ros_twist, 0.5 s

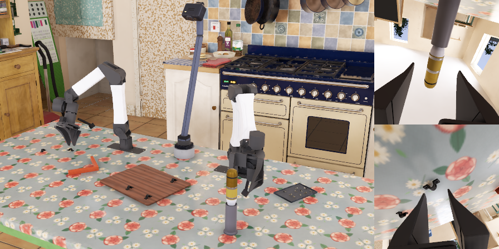R 205 -524 795, 53 11 -84, 12 97 20, 38. L 439 470 892, 100 5 -4, -5 100 -1, 75. Camera 1764 1012 1600, -83 -47 -32, -49 87 -1

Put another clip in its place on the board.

right_twist: {linear: {x: -0.010, y: 0.008, z: 0.011}, angular: {x: 0.34, y: 0.49, z: -0.82}}
right_gripper: {position: 0.033}
left_twist: {linear: {x: -0.001, y: 0.000, z: 0.000}, angular: {x: 0.00, y: 0.00, z: 0.00}}
left_gripper: {position: 0.075}
